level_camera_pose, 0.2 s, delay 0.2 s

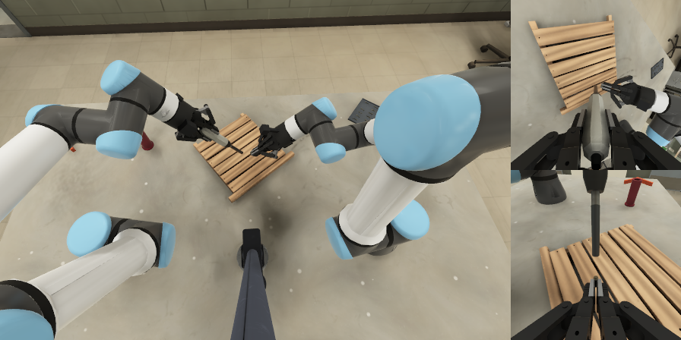R 8 754 457, -75 65 -14, -19 -1 98, 2. L -140 597 427, 52 85 11, 76 -51 40, 27. Camera 844, 0 89 45, 100 0 0
R502688364425565486481499598002 L465649357552585511576449540027

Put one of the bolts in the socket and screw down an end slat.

R498691363424564486481499598000 L465650357552585511575448540017
